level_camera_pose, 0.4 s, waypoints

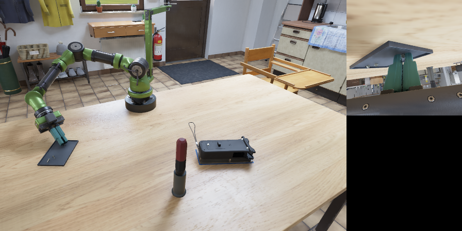R -435 562 709, 60 64 -48, 62 -1 78, 6. Camera 584, 2 52 86, 100 -3 0
R391641427560564452562499578006

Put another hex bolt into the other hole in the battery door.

R417614431542588477548499588000
